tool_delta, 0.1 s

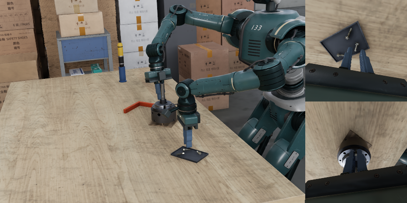R 8 557 1681, 9 98 -18, 89 0 46, 7. L 95 624 1331, 0 100 0, -20 0 98, 20. Base. Camera 660, -2 32 95, 100 6 0

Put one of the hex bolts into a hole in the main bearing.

R500500502500500500493 B500500500
